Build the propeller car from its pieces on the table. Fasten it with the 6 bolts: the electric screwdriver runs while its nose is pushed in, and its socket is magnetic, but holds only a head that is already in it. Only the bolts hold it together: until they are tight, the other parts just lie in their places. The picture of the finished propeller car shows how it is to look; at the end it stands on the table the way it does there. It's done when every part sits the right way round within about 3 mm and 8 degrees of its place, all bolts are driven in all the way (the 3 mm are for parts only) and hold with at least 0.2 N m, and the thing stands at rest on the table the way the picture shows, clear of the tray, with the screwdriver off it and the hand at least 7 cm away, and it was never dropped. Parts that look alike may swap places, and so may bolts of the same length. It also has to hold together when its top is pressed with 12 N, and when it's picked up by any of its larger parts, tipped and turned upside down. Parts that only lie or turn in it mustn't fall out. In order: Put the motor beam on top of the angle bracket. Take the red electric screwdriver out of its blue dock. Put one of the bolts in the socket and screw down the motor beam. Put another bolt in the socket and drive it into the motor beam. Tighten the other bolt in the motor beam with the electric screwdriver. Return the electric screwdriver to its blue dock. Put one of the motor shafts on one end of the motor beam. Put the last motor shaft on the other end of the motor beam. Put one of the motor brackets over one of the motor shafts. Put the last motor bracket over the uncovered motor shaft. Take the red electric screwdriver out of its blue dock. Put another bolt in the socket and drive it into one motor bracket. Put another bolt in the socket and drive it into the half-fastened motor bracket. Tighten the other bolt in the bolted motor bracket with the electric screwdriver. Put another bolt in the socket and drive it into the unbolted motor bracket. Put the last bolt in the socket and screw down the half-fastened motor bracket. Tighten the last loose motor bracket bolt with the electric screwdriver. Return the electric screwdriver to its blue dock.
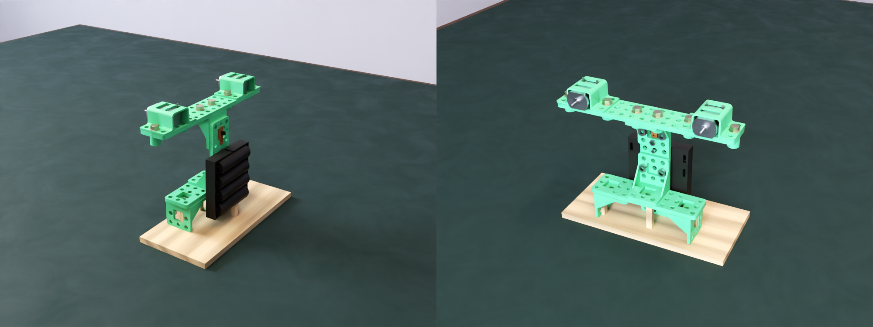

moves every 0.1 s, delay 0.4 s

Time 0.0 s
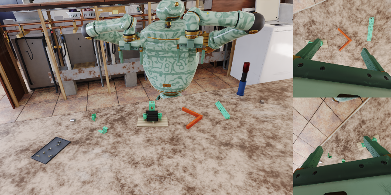C529 R476589517500600500596500471110e412547551 L554584494500600499595499470110e626537493

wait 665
R500499501 L500499501
R500494501 L500494501e501490506
R501486502499500500500e502486505 L501486502499500500500e502477512
R501478502e503477508 L501478503e502468515
R501474502e504472509 L501474503e501465514
R500476501e504473507 L500476500e500467512
R499481499e503478506 L500481498e500472509
R499488498 L499488498e500481506
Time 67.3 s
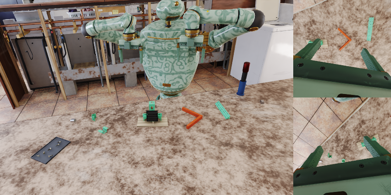C529 R476586517500600499596500471110e413544552 L554581494500600499595499470110e626533495

R500496499501500500500 L500496499501500500500
hold
hold
L500498501
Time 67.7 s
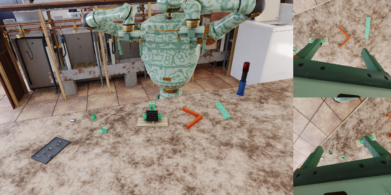C529 R476576517500600499596500471110e414533555 L554571495500600498595499470110e626519501

hold
hold
hold
hold
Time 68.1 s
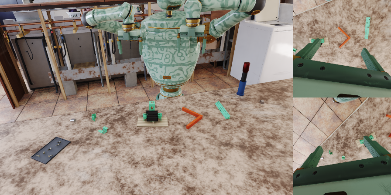C529 R476575516500600500596500471110e415532555 L554570494500600500595499470110e626517501

hold
hold
hold
hold
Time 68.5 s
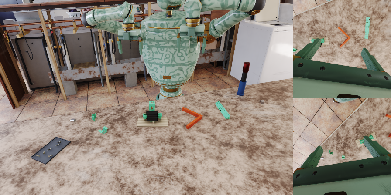C529 R476575516500600500596500471110e415532555 L554570494500600499595499470110e626517501

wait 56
B500499501
B503494507
B507485516
B511476527
B516467538
B520460547
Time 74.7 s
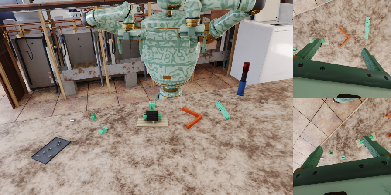C529 R476575517500600500596500471110e415532555 L554570494500600499596499470110e626517501

B523454554
B526449558
B527446561
B528445563
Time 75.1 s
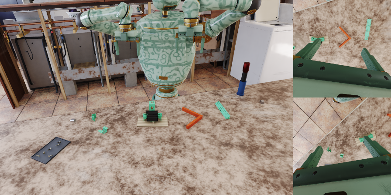C529 R471575510500600500598500478110e407532544 L552570494500600499598500478110e622517506

B528446562
B525450558
B523455552
B520461545
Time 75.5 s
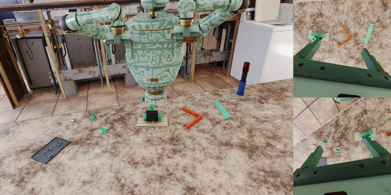C529 R463575495500600500600500495110e395531517 L545570493500600499600499495110e613517517

B515468536
B510477525
B506487514
hold
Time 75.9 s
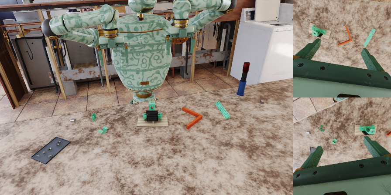C529 R458575477500600500599500513110e387532487 L539570490501600500599499512110e602517526

hold
hold
hold
hold
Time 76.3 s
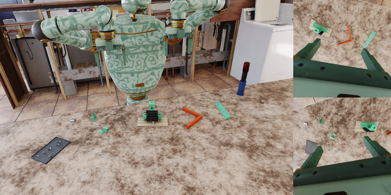C529 R457575469500600500598500521110e385532473 L536570488501600500598499520110e596517529

hold
hold
hold
hold
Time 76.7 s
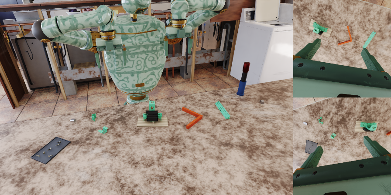C529 R457575469500600500598500521110e385532473 L537570488501600500598499520110e596517529

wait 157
L500500501500500500460
L504505500500500500460
L509511499500501500460
L516521498500501500474
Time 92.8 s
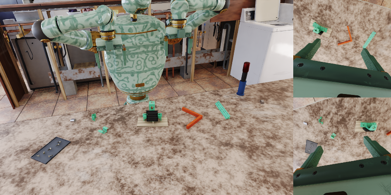C529 R457575469500600500598500521110e385532473 L537570488501600500598499520110e596517529

L523529496500502500500
L530536494500502500500
L533540494499502500500
L534541495499502500500
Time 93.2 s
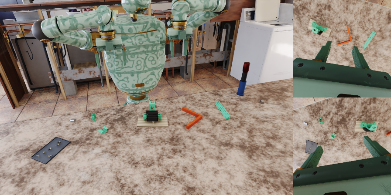C529 R457575469500600500598500521110e385532473 L538572488501600500598499520055e597519529

L534541495500502499500
L533542494500502499500
L533543493500502500500
L534543493499503500500
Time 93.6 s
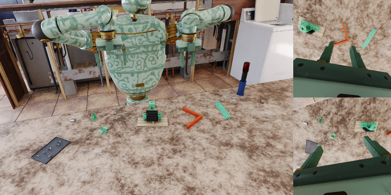C529 R457575469500600500598500521110e385532473 L551587485500600500599500517044e606531532

L533543494
L533543494499502499500
L534543494499502499500
L533543494499502500500
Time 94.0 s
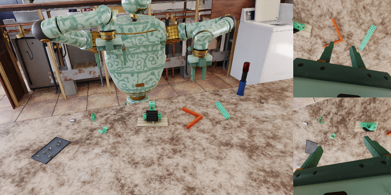C529 R457575469500600500598500521110e385532473 L565606483500600501599500514044e612545537

L531544494499503500500
L528543494
L523540494499502500500
L516532495
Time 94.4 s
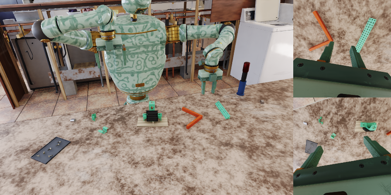C529 R457575469500600500598500521110e385532473 L580625480501600500599499510044e615555541

L509522497499501499500
L503512499
hold
hold
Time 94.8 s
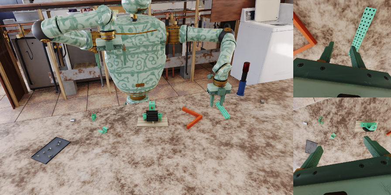C529 R457575469500600500598500521110e385532473 L592644478500600501600500507044e614562540

hold
hold
hold
hold
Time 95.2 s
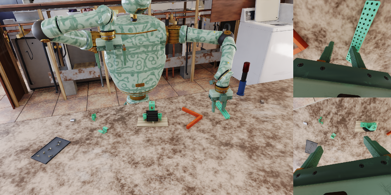C529 R457575469500600500598500521110e385532473 L594651478501600500600499506044e614565539

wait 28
L501500500
L504501498
L506502497e499498497
L506502498
L505501500
L504500501
L505500501
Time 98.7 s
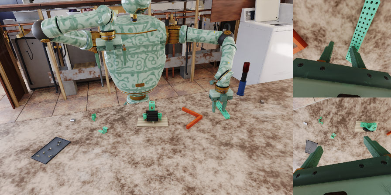C529 R457575469500600500598500521110e385532473 L595651477501600500600499506044e614565539

L506500501
L508499501
L511497501
L513496502
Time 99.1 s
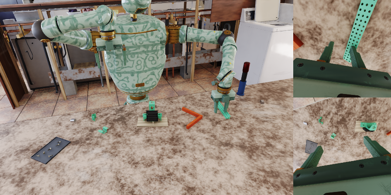C529 R457575469500600500598500521110e385531473 L597651477501600500600499506044e614565539

L513495502
L511496501
L506498501
L502499501
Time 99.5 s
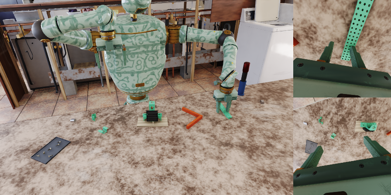C529 R457575469500600500598500521110e385531473 L601651477501600500600499506044e614565540

hold
L500499500
hold
hold
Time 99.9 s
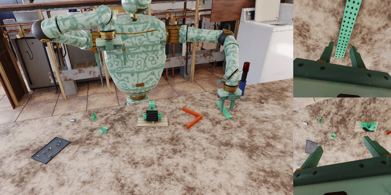C529 R457575469500600500598500521110e385531473 L605650477501600500600499506044e615564541

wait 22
L500504500
L500510500500500499500
L500511500
L499509501
hold
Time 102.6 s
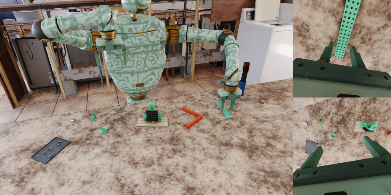C529 R457575469500600500598500521110e385531473 L605650477501600500600499506044e615564541

hold
L500500500500500500480
L500500500
hold
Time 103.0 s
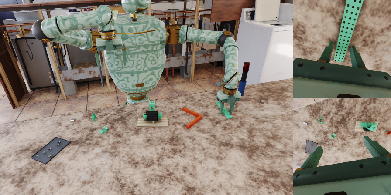C529 R457575469500600500598500521110e385531473 L605654477502600500600498506044e614566540

hold
hold
L500499501500500500495
hold
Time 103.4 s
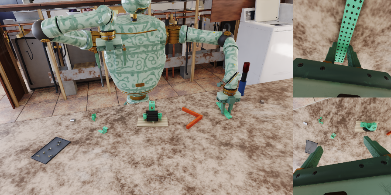C529 R457575469500600500598500521110e385531473 L605654477502600500600498506028e614566540

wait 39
R499501500500500500460 L500498500
R494506497500503500460 L499493500
R488512493500506500460 L498486500500501500500
R480519488500510500460 L493481500500505500500
R473525483500513500460 L486480500500509500500
R467530479500516500481 L474480501500514500500
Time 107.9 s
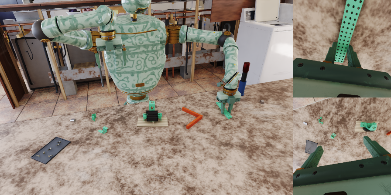C529 R457575469500600500598500521095e385532473 L605654477502600500600498506028e614566540

R464533476499518500500 L463480501501517500500
R464534476499518500500 L456478501501519500500e498490490
R464534476499518500500 L452478502501521501500
R464534476500518501500 L451480501501521501500
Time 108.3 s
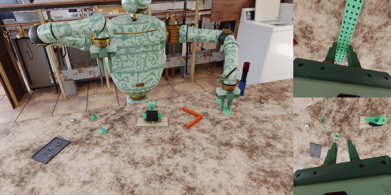C529 R449583464500600500600500507028e378537476 L602647477502600499600498499028e615564542

R463534476500518501500 L450481500501521501500
R462535476499518500500 L450483500500521500500
R462535476499518500500 L450484500500521500500
R462534475499518500500 L449485500501521501500
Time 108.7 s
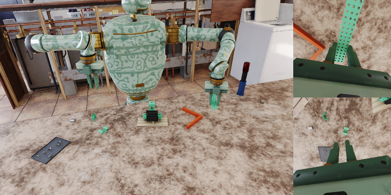C529 R434598453500600500598500480018e366548482 L585638478502600499596498471028e614560538

R463535475499518500500 L449486500501521501500
R464536476499519500500 L449486501500521501500
R466536477499519501500 L449486501500521501500
R466537478499518501500 L449486500500521501500
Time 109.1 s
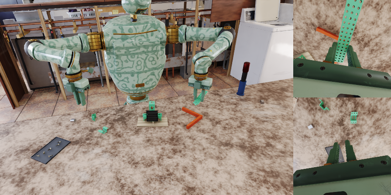C529 R417613443500600501589500455018e360555488 L563631477502600499582498442028e610557528

R467538477499518500500 L449488500500521501500
R470537478499517500500 L448489501500521501500
R476534482499515500500 L449491501500521500500
R485527488499511500500 L449493501500521500500
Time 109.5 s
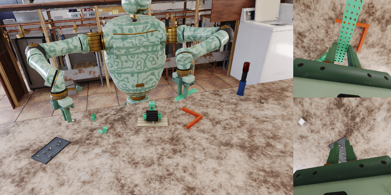C529 R401629433500600501573501432018e358561490 L541624477501600499559499420028e600554513

R493519493499507500500 L450495502500520501500
R498509497499504500500 L454499502500518501500
L462503502500516501500
L474506501499512501500
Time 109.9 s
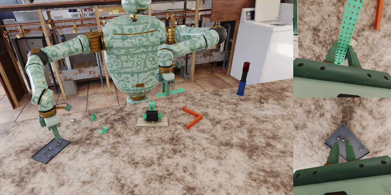C529 R388645424500600501554501416018e361567487 L519620477501600500531499405028e585551499

L486508501499508501500
L495506501
hold
L500500500
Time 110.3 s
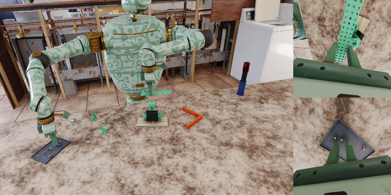C529 R386651422500600500548501412018e362569486 L499620477501600500503500400028e568552489

hold
hold
hold
hold
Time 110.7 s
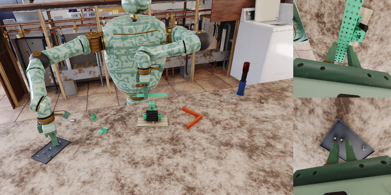C529 R386650422500600500548500412018e362569486 L495622477500600499496499400028e565554488

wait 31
L500500497
L500500491
L500502485499500500500
L499504480498500500500
L499507482498500500500
L499508489
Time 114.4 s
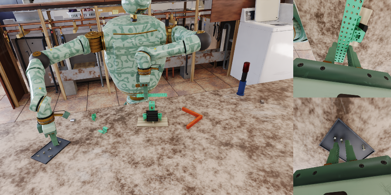C529 R386650422500600500548500412018e362569486 L495622477500600499497499400028e565554488

L500507495
L500506499
L500505501
L500504501
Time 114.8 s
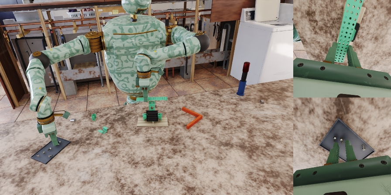C529 R386650422500600500548500412018e362569486 L495624469500600498496498400028e563557487

hold
L500500500
hold
hold
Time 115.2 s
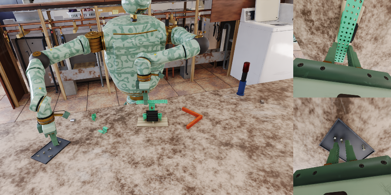C529 R386650422500600500548500412018e362569486 L495627468500600497496497400028e563559487

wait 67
L500500501500500500515
L500500501500500500512
hold
L500499500
hold
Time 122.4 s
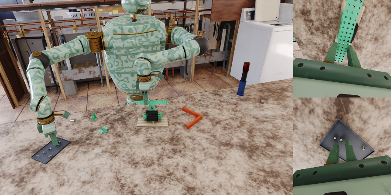C529 R386650422500600500548500412018e362569486 L495628468500600497496497400028e563559487

hold
L500498501
L500492500
L501486500
L506483502500502500500
